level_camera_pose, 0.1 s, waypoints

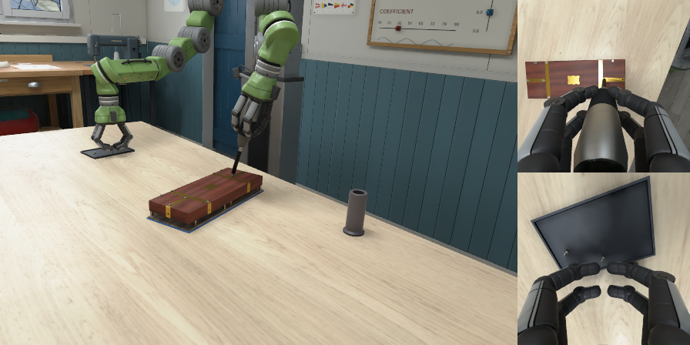R -465 403 1362, 4 100 -4, 85 -1 53, 8, tips 18 -12 130, 18 12 130, -18 12 130, -18 -12 130. L -19 246 1064, -28 96 8, 54 8 84, 11, tips 19 13 145, 18 -14 145, -18 -12 144, -18 12 144. Base. Camera 423, 1 32 95, 100 -5 0
R384601590504600496585499553008t500500500i500500500m500500500r500500500 L495562516472596508554508584011t500500500i500500500m500500500r500500500 B500500500

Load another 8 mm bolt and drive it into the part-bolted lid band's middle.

R384601591503600496585499552008m500499500r500501500 L495561516472596508554508584000t497483492i508527485m508522490r508476487
